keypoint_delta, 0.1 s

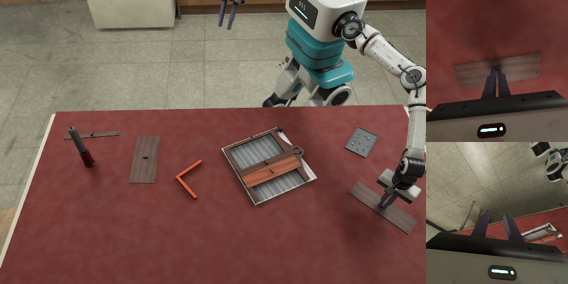R 39 995 1486, -22 91 -36, 85 0 -53, 40. L 634 1217 627, 0 100 0, -71 0 70, 7. Base. Camera 1235, -1 79 61, 100 2 0

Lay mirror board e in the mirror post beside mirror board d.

L500486500505500495495500505
